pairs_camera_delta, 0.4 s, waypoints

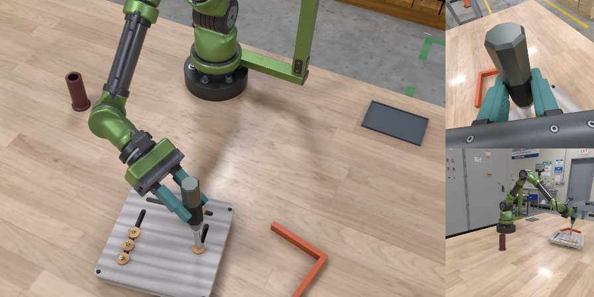R -53 102 906, 70 71 -7, -66 60 -46, 31. Camera 957, 1 -64 -77

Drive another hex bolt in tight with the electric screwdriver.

position x=-62 y=+10 z=+6 rotation rx=+1.5 ry=+18.7 rz=-15.3 grip=-31
